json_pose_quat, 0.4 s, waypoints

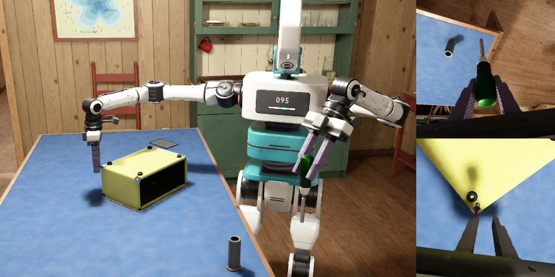R 335 -708 149, 0 0 -100, 91 41 0, 28. L 660 112 366, 43 -34 -84, 63 78 0, 38. Base. Camera 1759 126 829, -91 -24 -33, -26 97 1
{"right": {"position": [0.335, -0.708, 0.149], "rotation": [0.003, 0.544, 0.839, 0.000], "gripper": 0.028}, "left": {"position": [0.660, 0.112, 0.366], "rotation": [0.270, 0.321, 0.903, -0.095], "gripper": 0.038}, "base": [0.000, 0.000, 0.000]}

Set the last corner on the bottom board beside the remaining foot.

{"right": {"position": [0.336, -0.710, 0.149], "rotation": [0.001, 0.537, 0.844, 0.001]}, "left": {"position": [0.660, 0.112, 0.367], "gripper": 0.000}}
